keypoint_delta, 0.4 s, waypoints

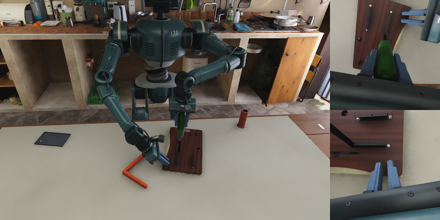R 21 753 716, 64 76 6, 10 0 -100, 12. L 85 591 788, 0 100 -1, -99 0 11, 33. Base. Camera 1543, 1 55 83, 100 -2 0

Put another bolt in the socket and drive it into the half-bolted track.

R500500500 L498500497533500498468500506 B500500500
